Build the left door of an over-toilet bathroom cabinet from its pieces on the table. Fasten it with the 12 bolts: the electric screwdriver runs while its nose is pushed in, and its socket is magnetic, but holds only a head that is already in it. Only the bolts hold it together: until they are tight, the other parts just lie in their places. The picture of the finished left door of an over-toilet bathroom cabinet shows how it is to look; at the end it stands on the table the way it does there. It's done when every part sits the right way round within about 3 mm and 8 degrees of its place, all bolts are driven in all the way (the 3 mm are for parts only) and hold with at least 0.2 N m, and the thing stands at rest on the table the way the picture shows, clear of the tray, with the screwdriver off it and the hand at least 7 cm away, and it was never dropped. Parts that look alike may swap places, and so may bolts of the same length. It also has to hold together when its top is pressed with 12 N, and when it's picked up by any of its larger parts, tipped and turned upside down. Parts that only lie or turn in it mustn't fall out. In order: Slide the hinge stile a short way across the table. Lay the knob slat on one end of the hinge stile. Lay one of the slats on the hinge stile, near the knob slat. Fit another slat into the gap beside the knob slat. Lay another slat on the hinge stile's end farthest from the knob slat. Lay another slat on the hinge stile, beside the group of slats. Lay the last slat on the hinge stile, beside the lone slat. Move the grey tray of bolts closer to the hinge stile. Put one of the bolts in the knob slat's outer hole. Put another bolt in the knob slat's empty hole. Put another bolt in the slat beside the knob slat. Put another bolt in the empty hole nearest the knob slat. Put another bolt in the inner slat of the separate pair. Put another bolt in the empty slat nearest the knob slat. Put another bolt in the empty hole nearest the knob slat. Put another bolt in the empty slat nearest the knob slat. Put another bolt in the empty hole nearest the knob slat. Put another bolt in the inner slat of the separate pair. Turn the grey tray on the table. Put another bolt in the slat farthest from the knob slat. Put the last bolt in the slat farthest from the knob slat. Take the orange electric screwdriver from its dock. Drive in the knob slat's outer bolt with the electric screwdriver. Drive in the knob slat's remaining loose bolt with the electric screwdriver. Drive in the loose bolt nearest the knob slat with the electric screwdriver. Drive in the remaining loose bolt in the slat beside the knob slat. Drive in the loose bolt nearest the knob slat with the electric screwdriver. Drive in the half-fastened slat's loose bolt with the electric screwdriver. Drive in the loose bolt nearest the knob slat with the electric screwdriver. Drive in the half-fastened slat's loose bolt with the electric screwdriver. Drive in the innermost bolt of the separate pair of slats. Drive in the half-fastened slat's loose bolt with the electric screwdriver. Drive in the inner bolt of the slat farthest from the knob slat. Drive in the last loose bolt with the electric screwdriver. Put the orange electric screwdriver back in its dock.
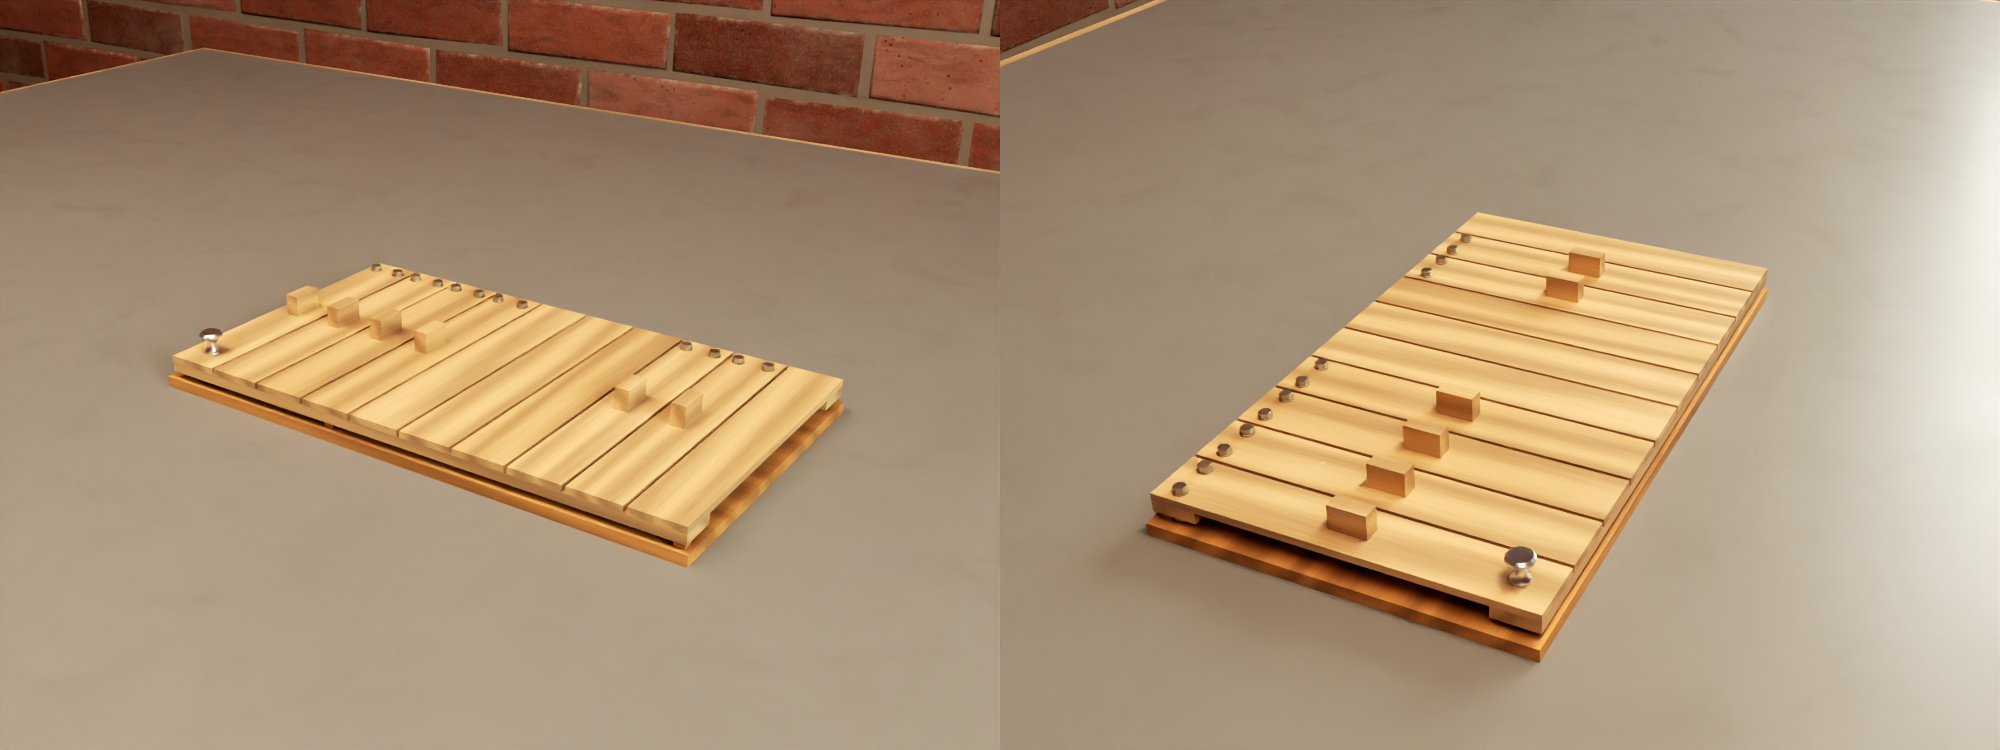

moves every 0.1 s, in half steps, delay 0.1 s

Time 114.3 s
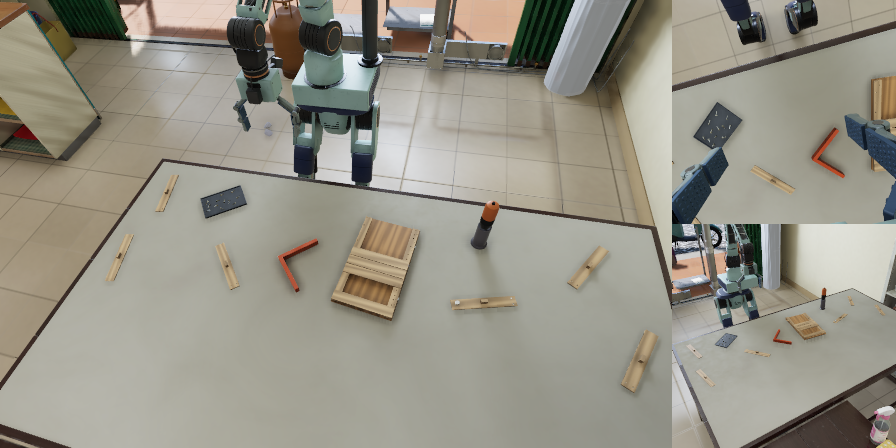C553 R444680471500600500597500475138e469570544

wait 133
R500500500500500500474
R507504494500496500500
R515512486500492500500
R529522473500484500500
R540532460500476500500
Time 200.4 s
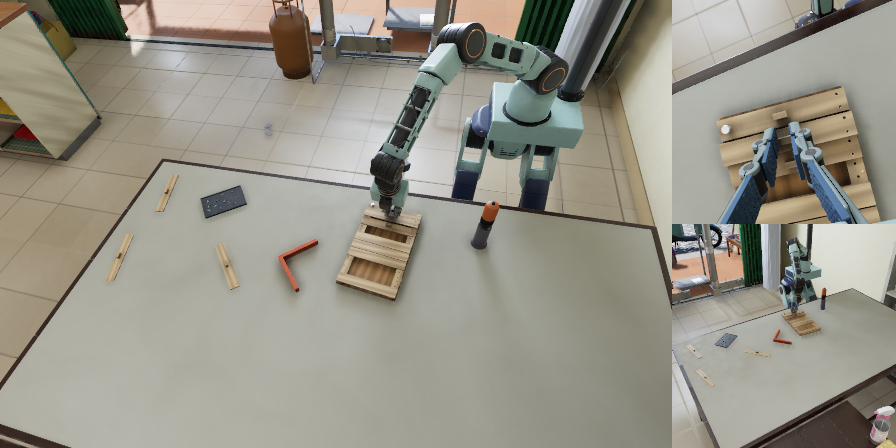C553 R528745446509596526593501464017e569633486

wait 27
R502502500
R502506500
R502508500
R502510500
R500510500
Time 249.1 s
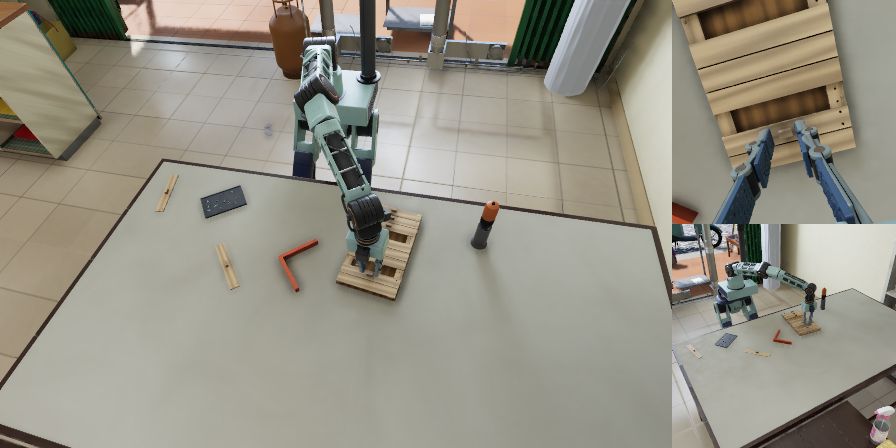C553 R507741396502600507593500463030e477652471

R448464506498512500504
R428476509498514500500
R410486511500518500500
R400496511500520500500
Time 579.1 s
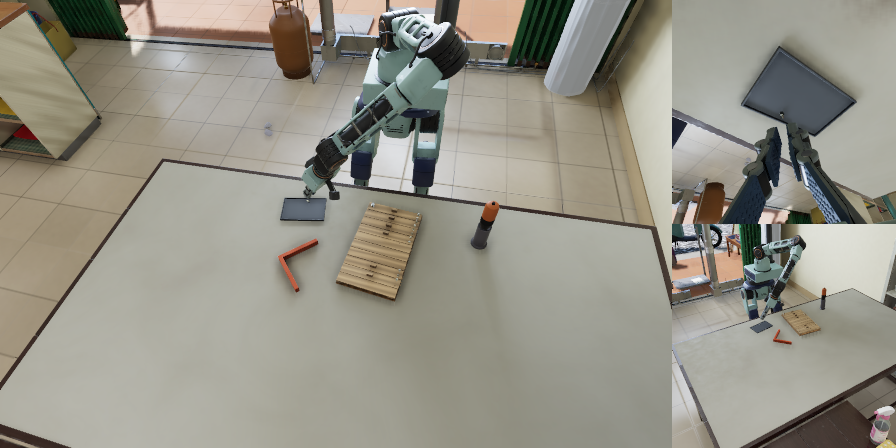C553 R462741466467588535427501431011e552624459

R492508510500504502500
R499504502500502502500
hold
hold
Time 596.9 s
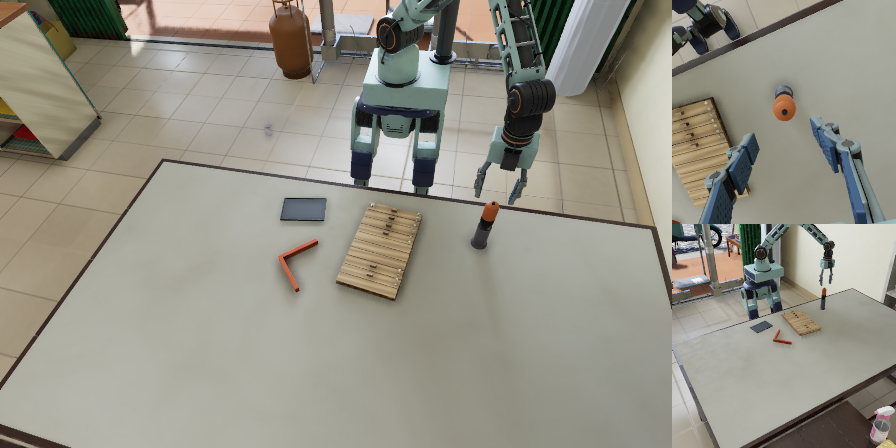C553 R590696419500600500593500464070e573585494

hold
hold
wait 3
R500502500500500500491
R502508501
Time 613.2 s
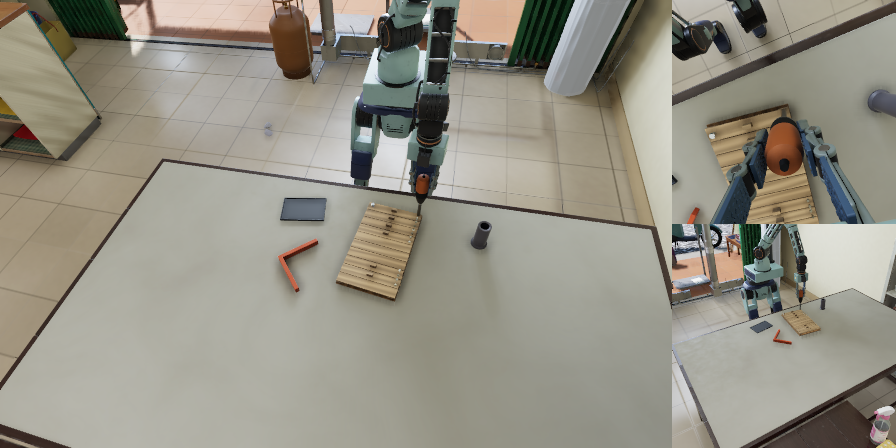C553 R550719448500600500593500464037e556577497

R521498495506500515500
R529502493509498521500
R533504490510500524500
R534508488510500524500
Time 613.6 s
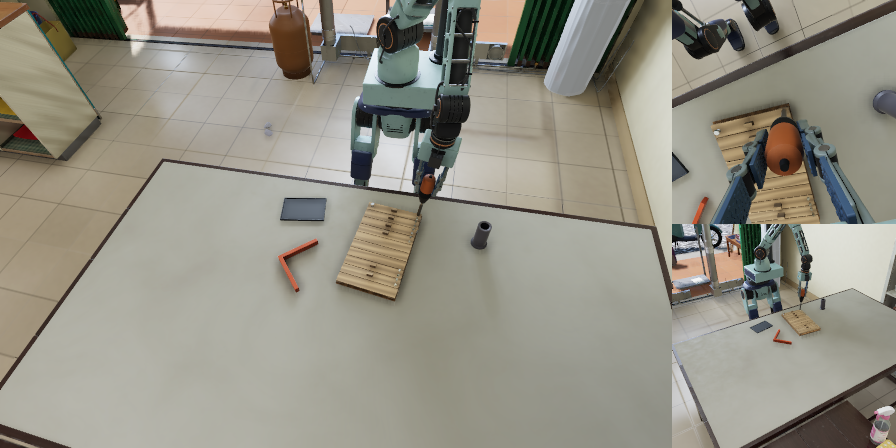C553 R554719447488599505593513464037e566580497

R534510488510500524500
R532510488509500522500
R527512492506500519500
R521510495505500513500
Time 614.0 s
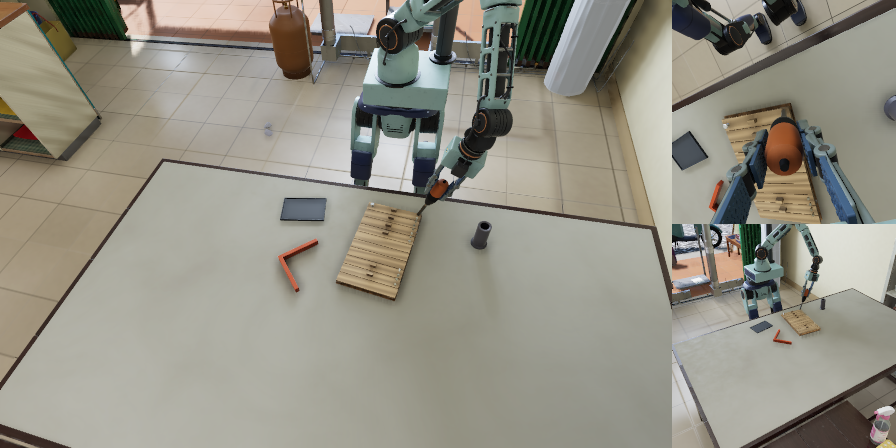C553 R561720444467594513587535466037e582590495

R514506497503500505500
R505500497502500500500
R498488500499500494500
R492480502498500490500
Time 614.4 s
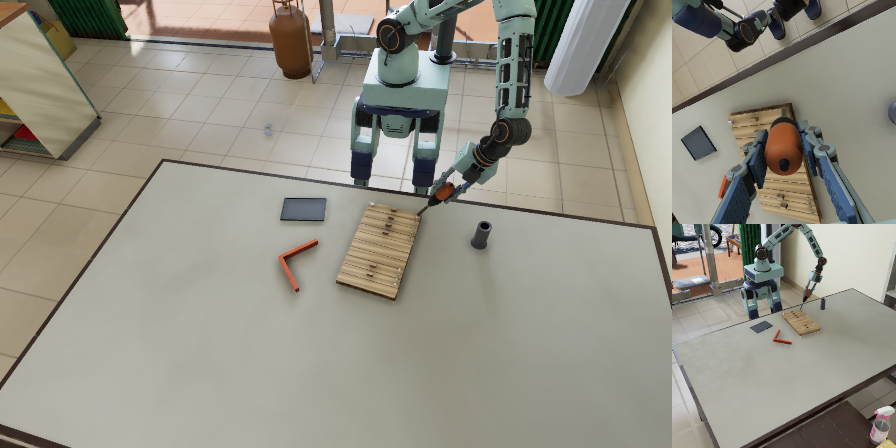C553 R564721443459590515584543468037e588596494

R488480501498500490500
R487484499498500492500
R481484498495500489500
R472482496492500481500
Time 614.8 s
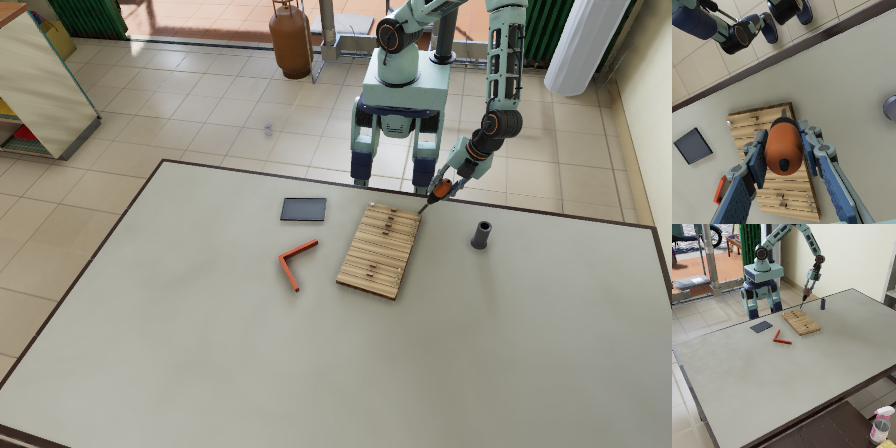C553 R561718443466593514587537467037e582590495

R458482497489502472500
R454486496488502468500
R454490496488500468500
R458494495492500473500
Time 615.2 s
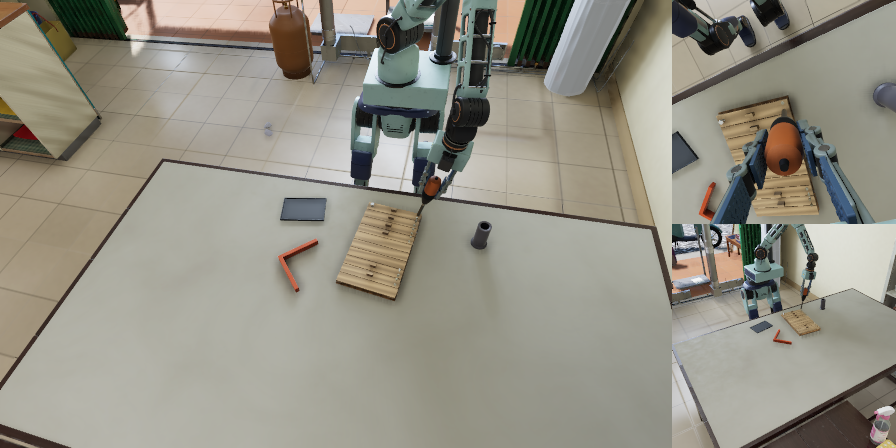C553 R552715442488599505592513464037e562579497

R470496497494500481500
R481498498495502489500
hold
hold
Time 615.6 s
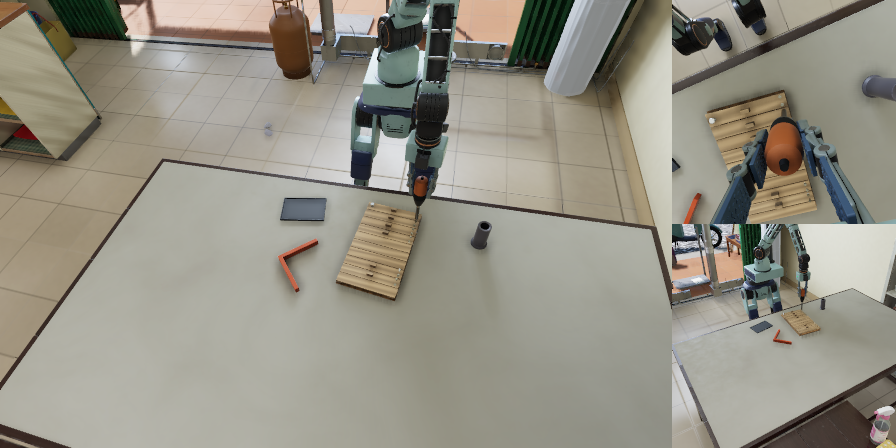C553 R547714442501600500593500463037e554577497

hold
hold
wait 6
R500498502
R503502512
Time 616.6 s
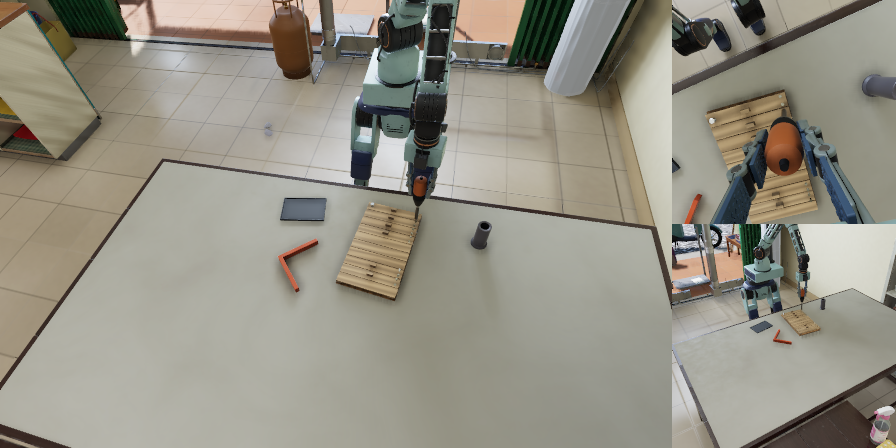C553 R547714442501600500593500463037e554577497

R507506521500498498500
R506508515
R501508506500500500500
R501508498
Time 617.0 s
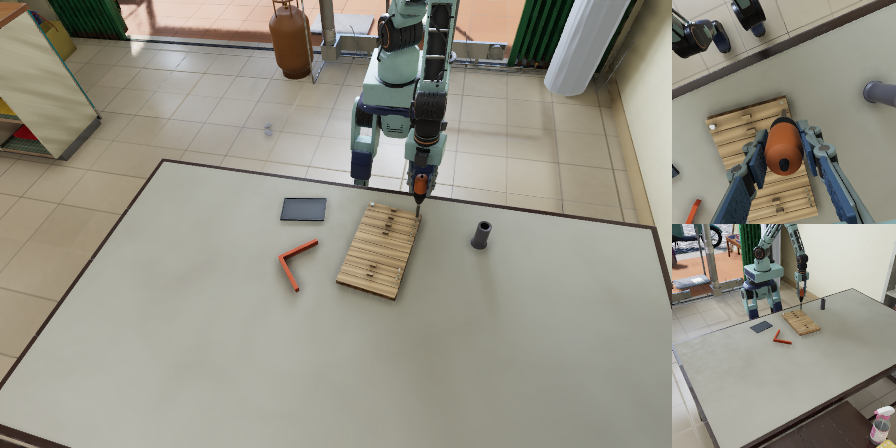C553 R547716445501600500593499464037e553576497

R501504498
hold
R498500500
R500498500
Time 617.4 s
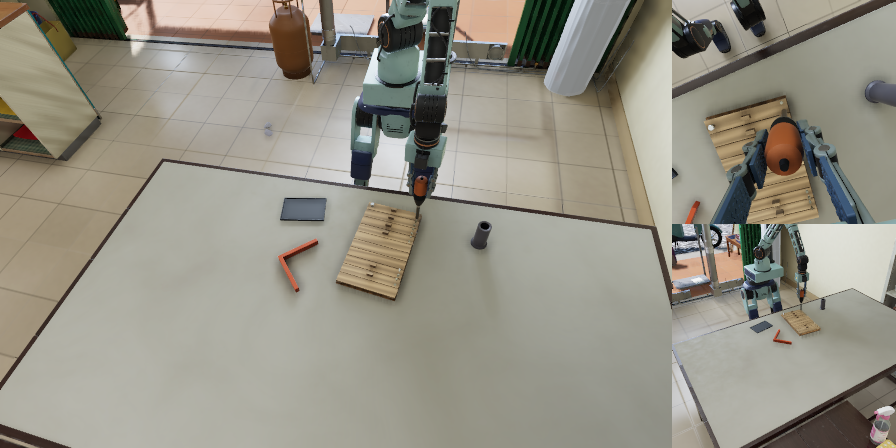C553 R547717444501600500593499463037e554577496

hold
hold
hold
R500500500
R500504500
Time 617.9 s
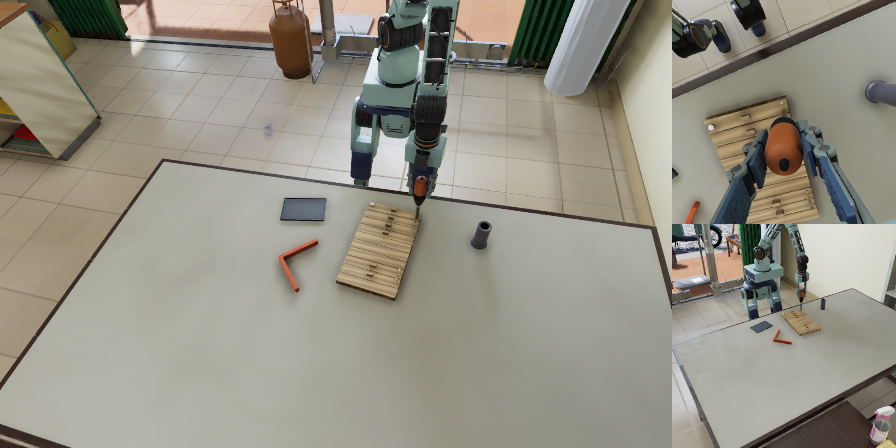C553 R547717444501600500593499463037e554577496

R500506500
R500506500
R500506500
R500506500
R500506500
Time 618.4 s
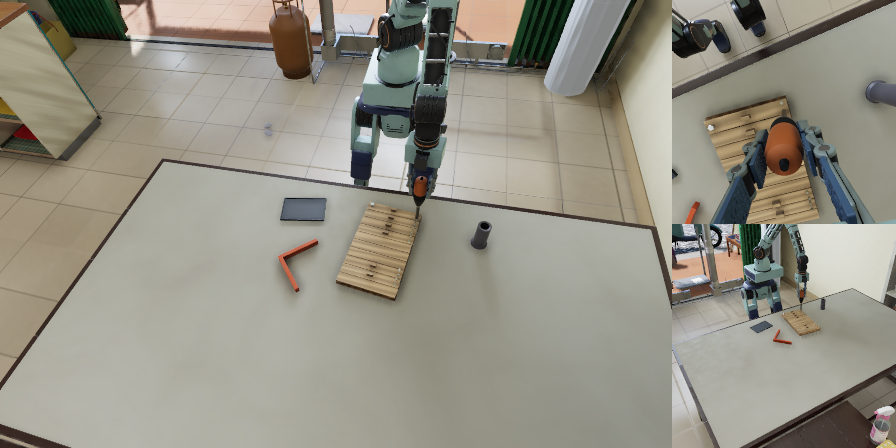C553 R547718444501600500593499463037e554577496

R500508500
hold
hold
hold
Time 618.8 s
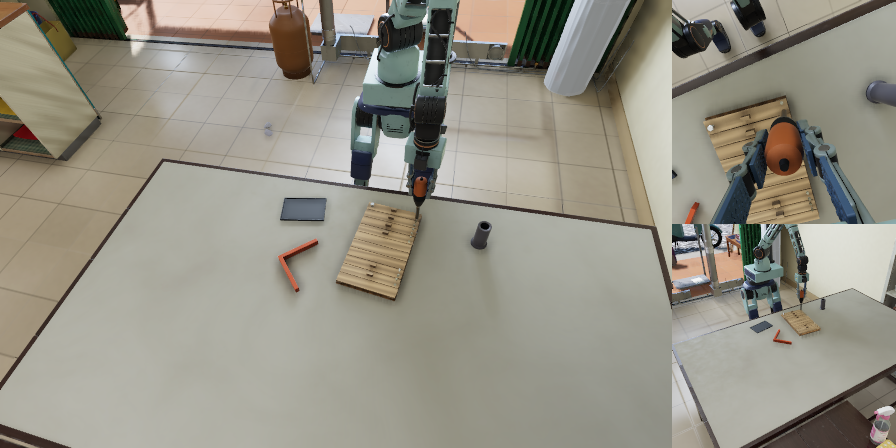C553 R547718444501600501593499464037e554577495

hold
R500508500
hold
hold
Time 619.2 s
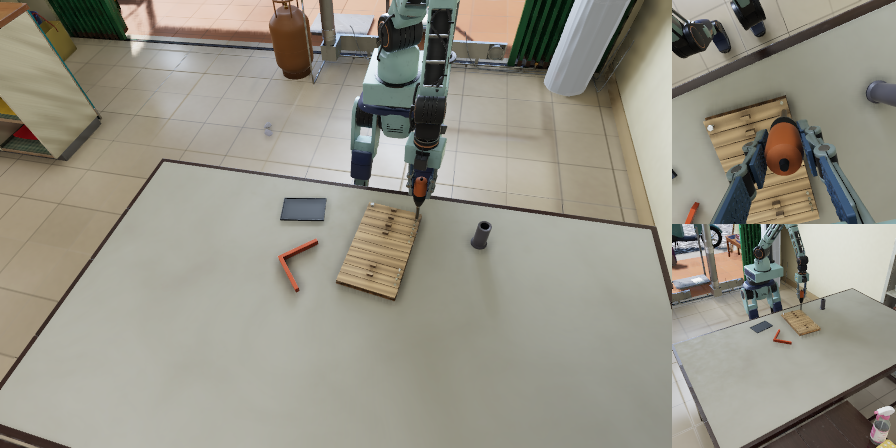C553 R547718444501600501593499463037e554577495

hold
hold
R500508500
hold
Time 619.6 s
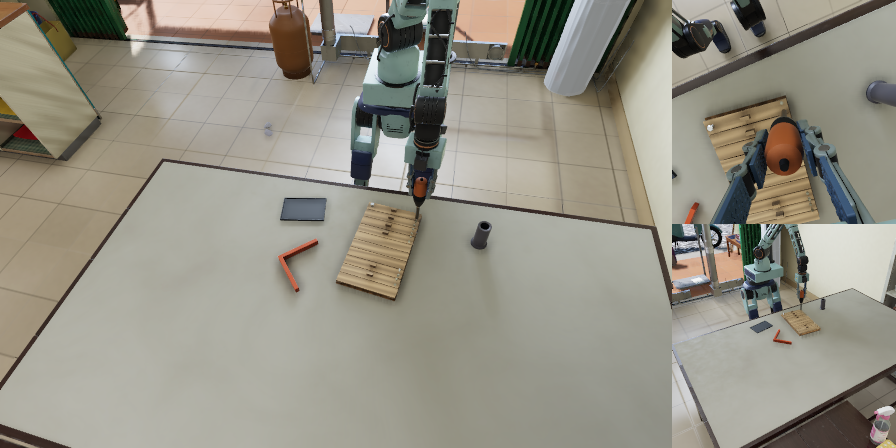C553 R547718444501600501593499464037e554578495

hold
hold
hold
R500508500
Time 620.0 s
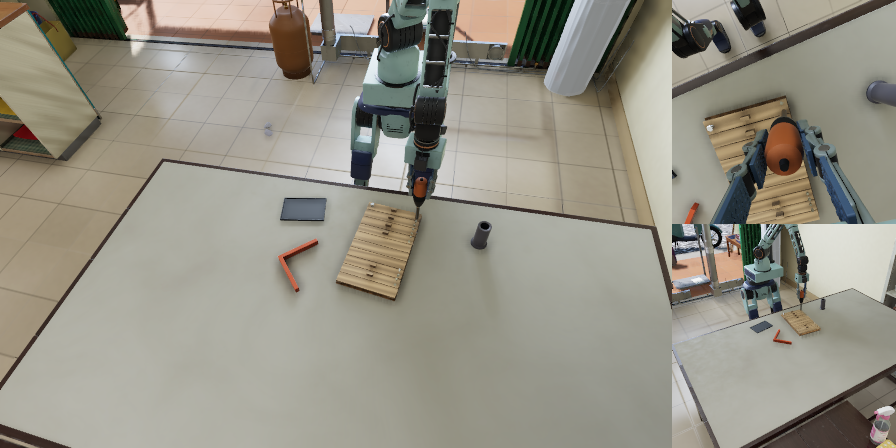C553 R547718444501600501593499464037e554578495

hold
hold
hold
R500508500
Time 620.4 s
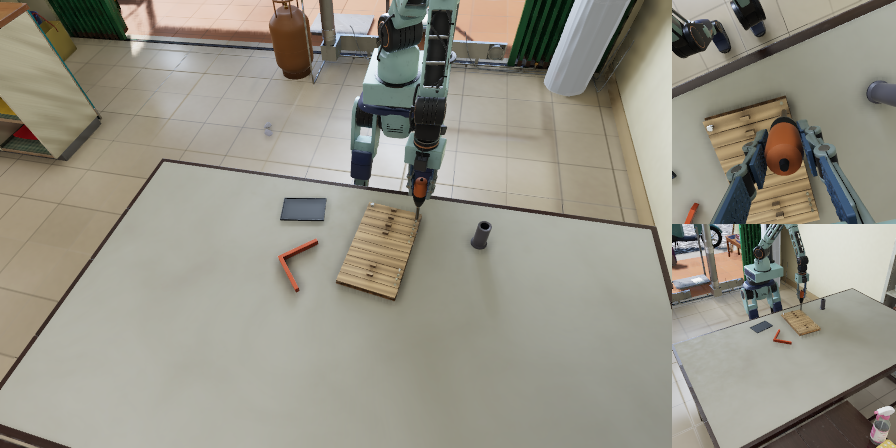C553 R547719444501600501593499464037e554578495

hold
hold
hold
hold
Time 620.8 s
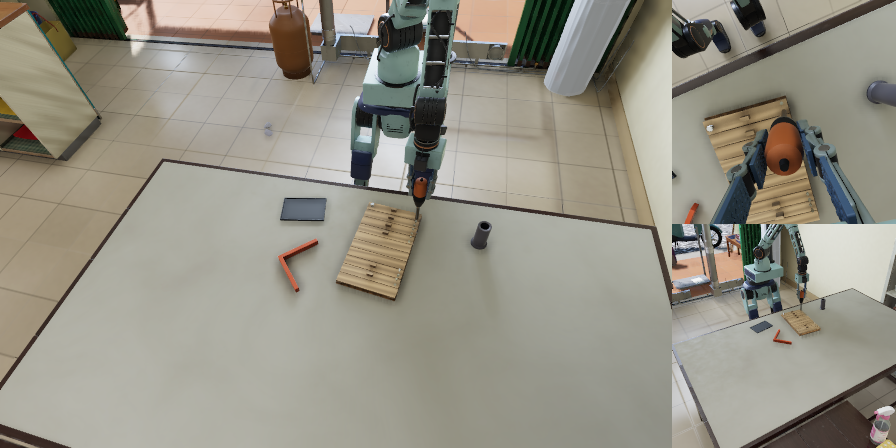C553 R547719444501600501593499464037e554578495

R500508500
hold
hold
hold
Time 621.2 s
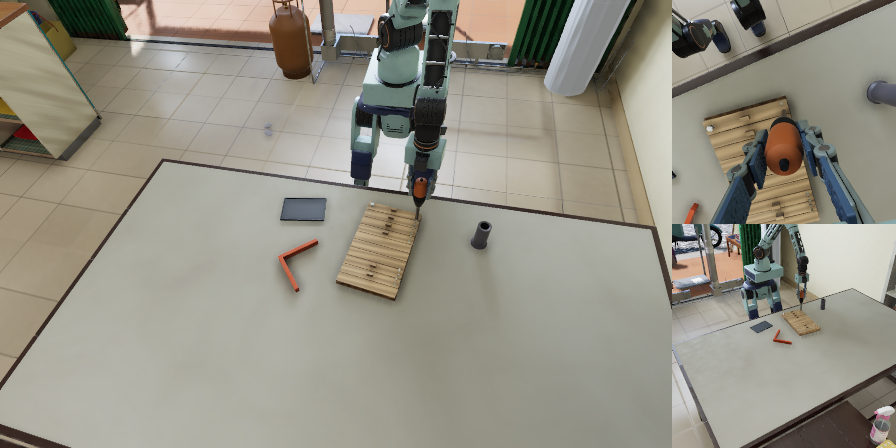C553 R547719444501600501593499464037e554578495

hold
R500508500
hold
hold
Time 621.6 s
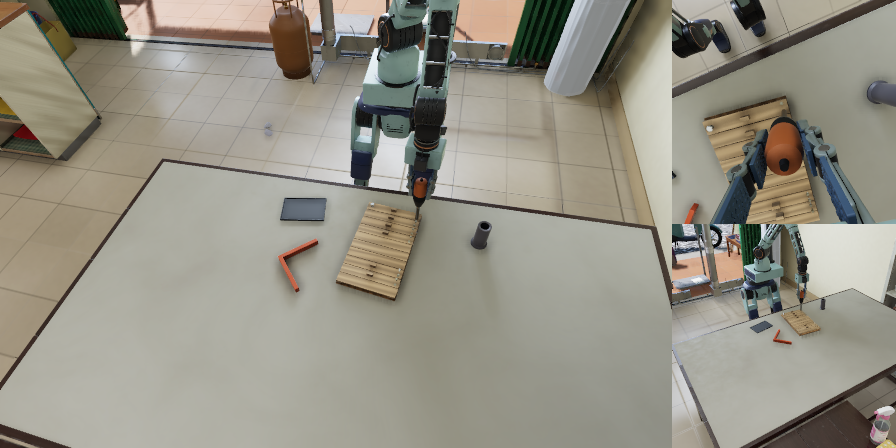C553 R547719444501600501593499464037e554578495

hold
hold
R500508500
hold
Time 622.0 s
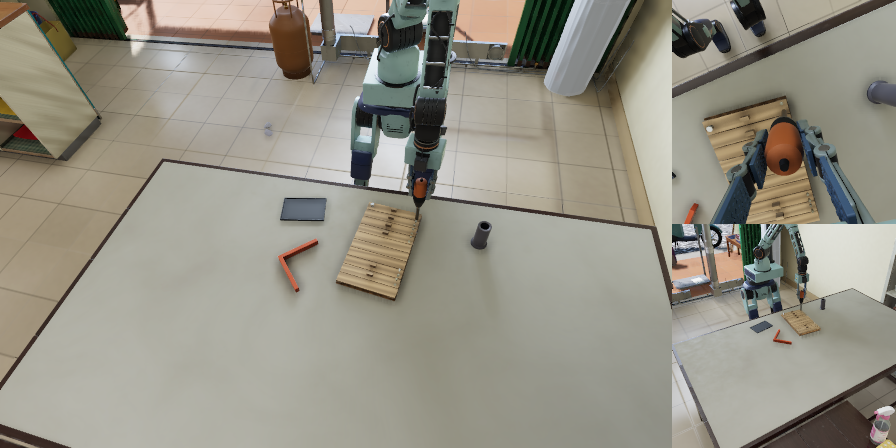C553 R547719444501600501593499464037e554578495

hold
hold
hold
hold
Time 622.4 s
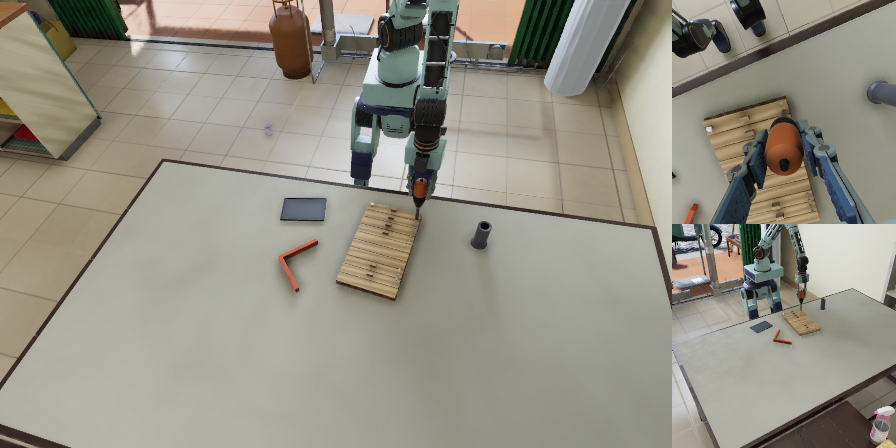C553 R547719444501600501593499464037e554578495

R500508500
hold
hold
hold
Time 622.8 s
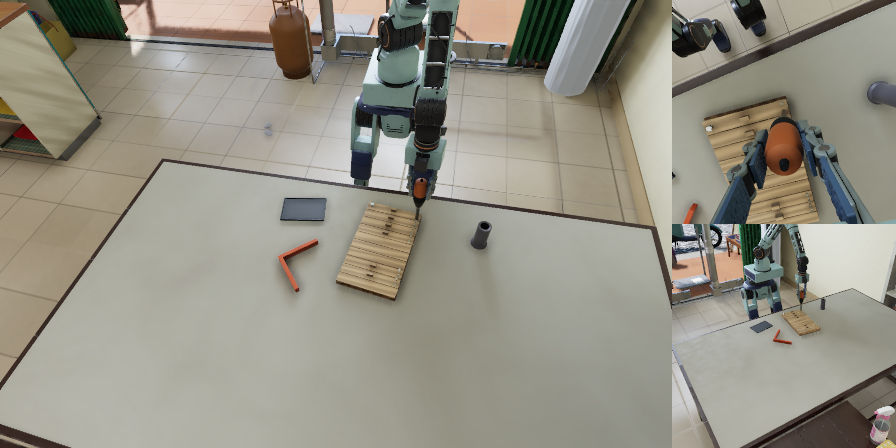C553 R548719444501600501593499464037e554578494

hold
hold
hold
hold
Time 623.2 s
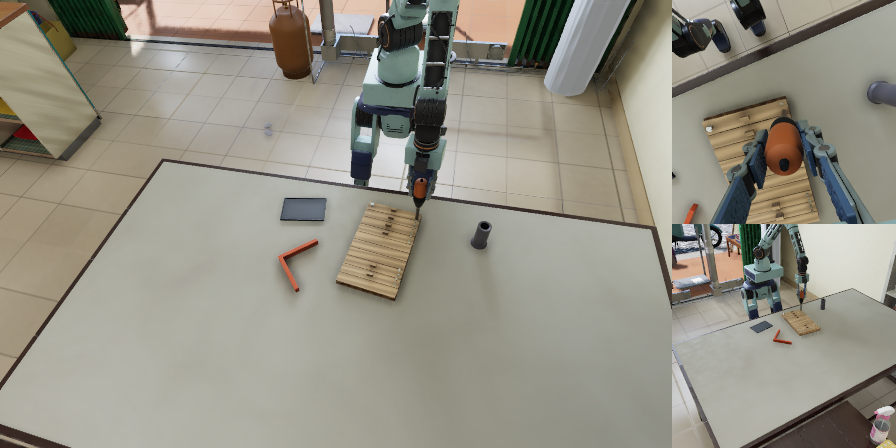C553 R547719444501600500593499464037e554578494

R500506500
R506498499501500504500
R513492495502500508500
R523496493505500513500
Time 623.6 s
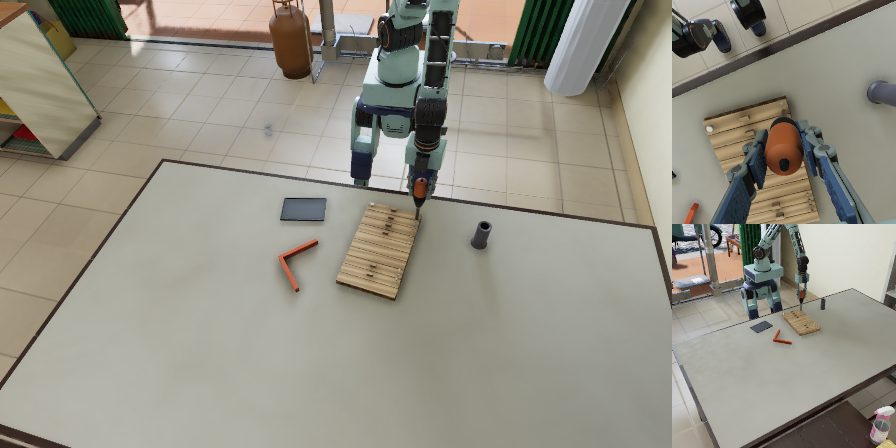C553 R548719444500600501593501464037e555578495

R530500489506500519500
R534502488507500523500
R534504488508500525500
R532506488510500524500
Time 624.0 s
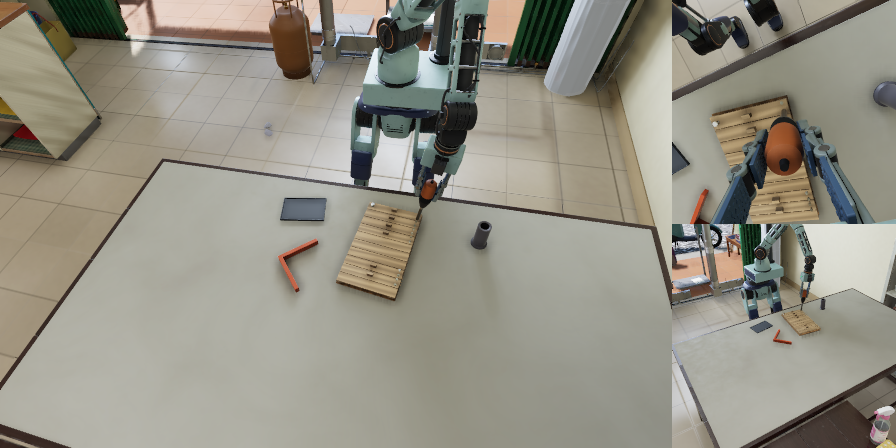C553 R554719442484599507592517464037e568583494

R530508489508500525500
R527508492507500521500
R521508493506500517500
R513504495504500509500
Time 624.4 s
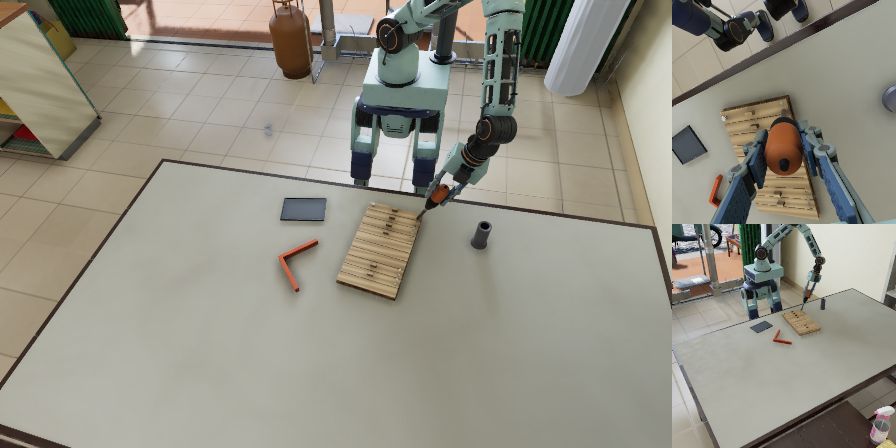C553 R561721439464592514586539466037e585595492

R506498499501500504500
R499488502497500497500
R493480504496500493500
R490482502498500492500
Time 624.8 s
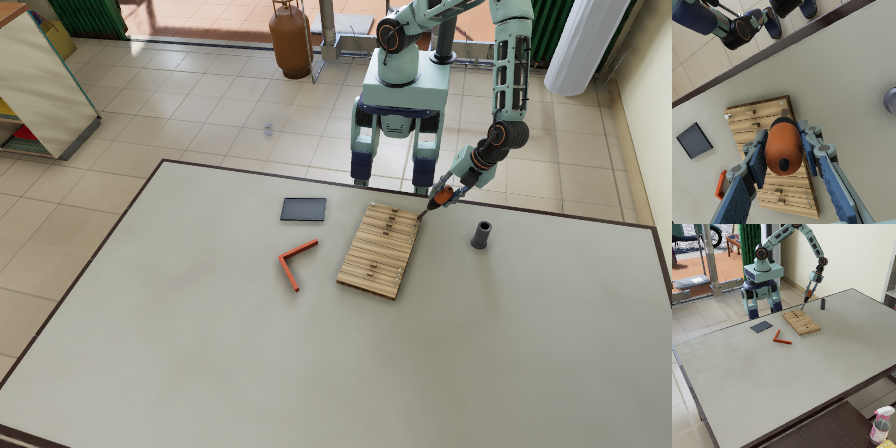C553 R562720439463592514585540466037e584594493

R490488500498500492500
R484488500495500489500
R472484502494500481500
R459482501492500473500
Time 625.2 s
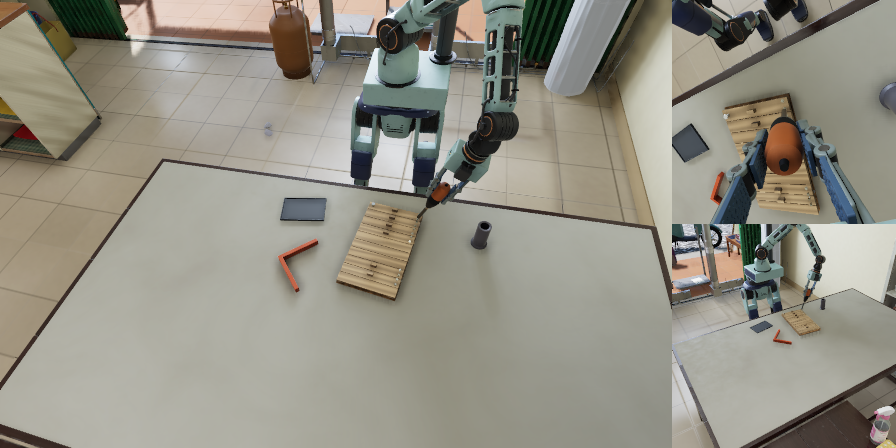C553 R559717439469594512588533465037e580590494

R451486501488500468500
R455490500488500468500
R461492499490498474500
R471494499494498481500
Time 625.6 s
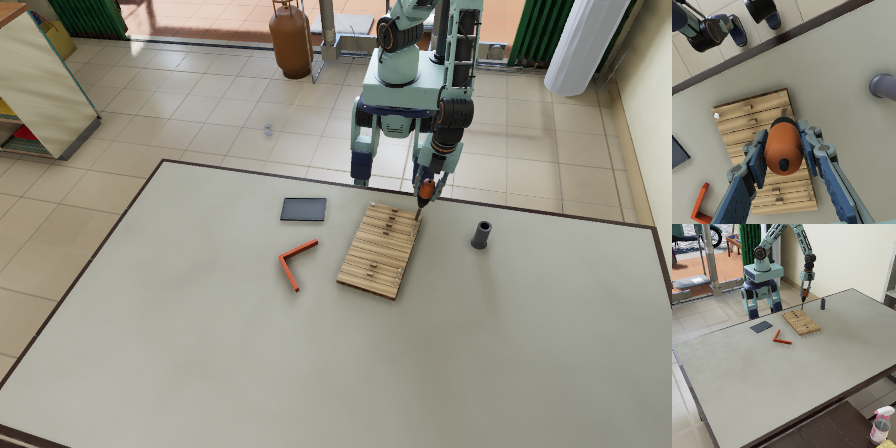C553 R550715440491600504593510464037e562580495

R482496500495500489500
hold
hold
R500498500500500500500
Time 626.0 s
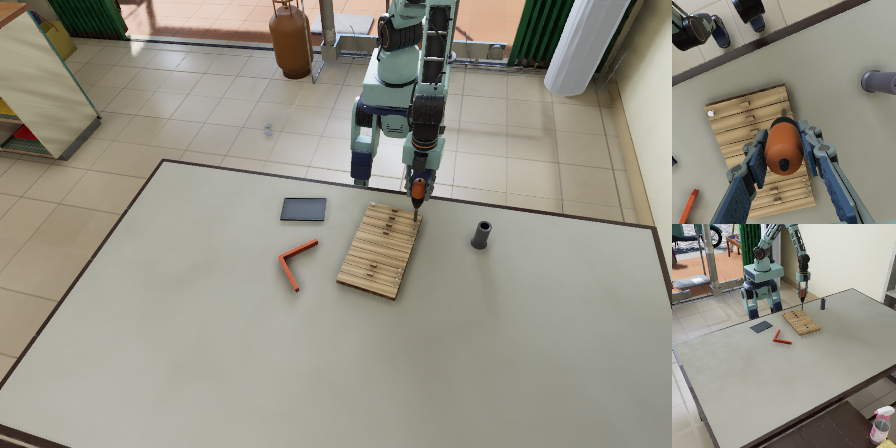C553 R545714439501600500593499464037e553577496

hold
hold
hold
hold
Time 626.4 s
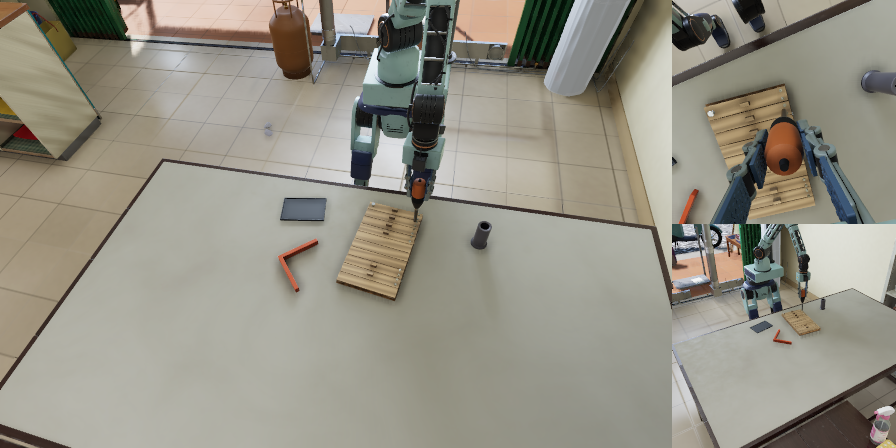C553 R545714439501600500593499464037e553577496

hold
hold
hold
hold
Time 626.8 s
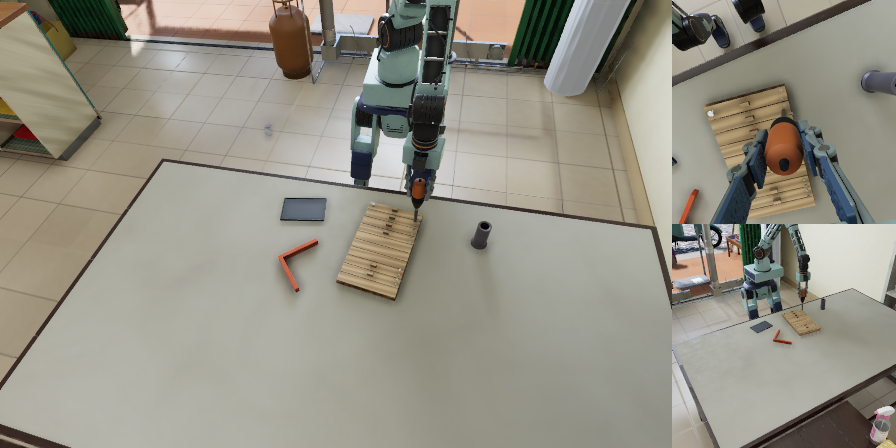C553 R545714439501600500593499464037e553577496

hold
hold
R505502503
R511508510
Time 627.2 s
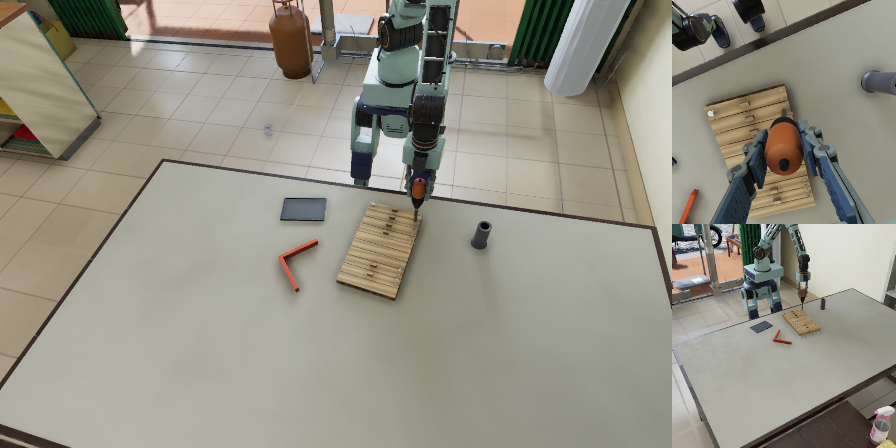C553 R545714439501600500593499464037e553577496

R511510512
R506508509
R501506504
R500504500
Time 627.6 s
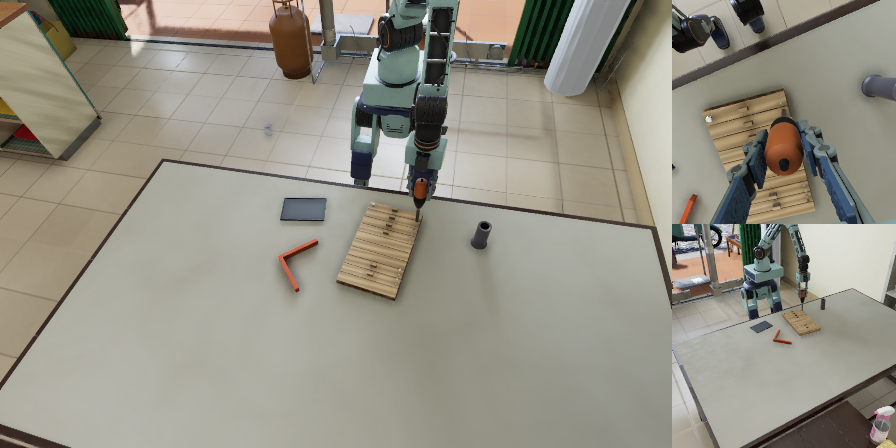C553 R547716441501600500593499464037e554577495

R500504500
hold
R500502500500500498500
hold
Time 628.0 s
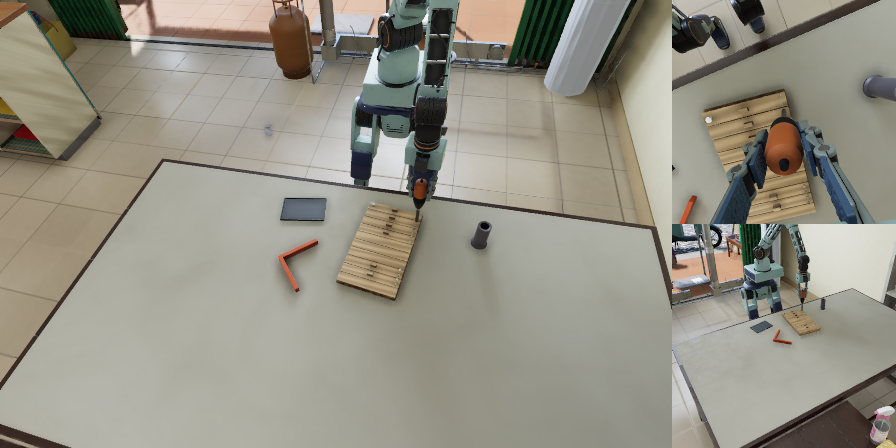C553 R547717441501600500593499464037e554578495

hold
hold
R502504500
hold
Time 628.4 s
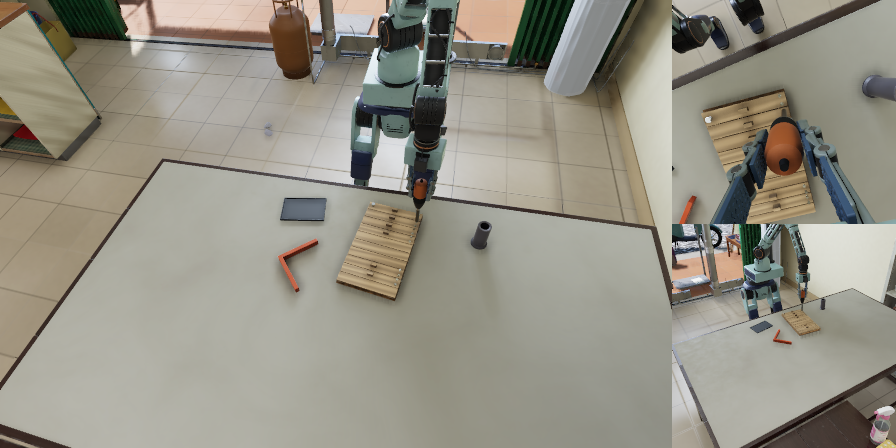C553 R547717441501600500593499464037e553578495

R500506500
hold
R500506500
hold
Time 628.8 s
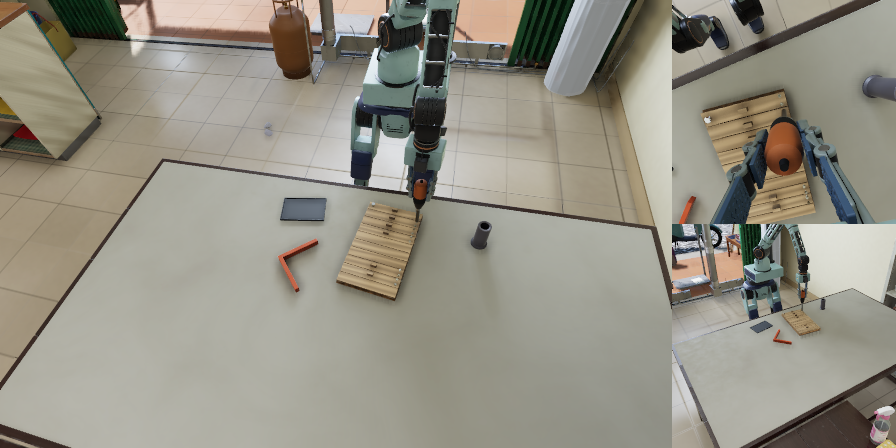C553 R547717441501600499593498464037e553578494

R502504500
R502506500
hold
hold
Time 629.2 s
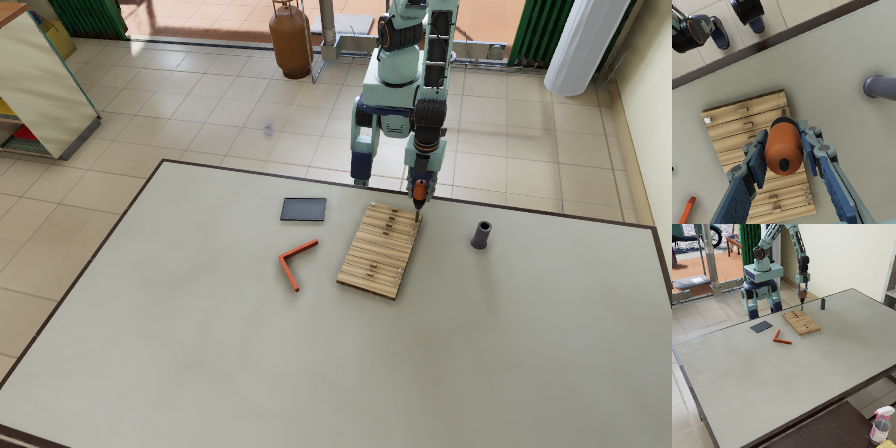C553 R547718441501600500593499464037e554578494

hold
hold
hold
Re489500496
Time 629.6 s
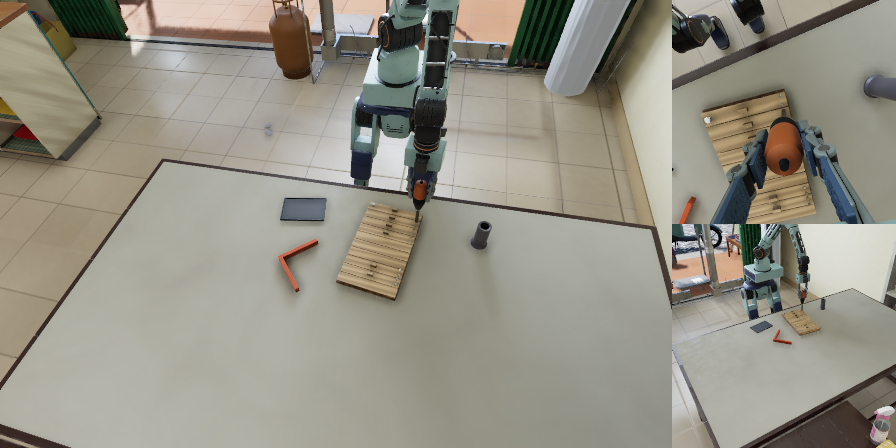C553 R547718441501600500593499464037e554578494

hold
hold
R502506501
hold
